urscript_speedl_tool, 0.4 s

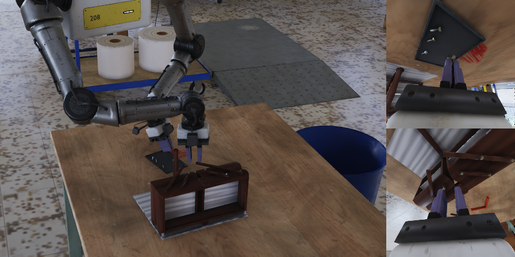R 26 949 1626, 7 100 -7, 99 -8 -7, 20. L -72 1122 1983, 38 92 -14, 49 -7 87, 2. Base. Camera 1174, 1 46 89, 100 -2 0

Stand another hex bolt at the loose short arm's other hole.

speedl(in_tool([0.016, -0.009, -0.003, -0.06, -0.04, -1.26]), a=5) # right
rq_move(201) # right
speedl(in_tool([-0.033, -0.108, -0.014, 0.13, -0.21, 1.19]), a=5) # left
rq_move(245) # left
set_base([0.000, 0.000, 0.000])
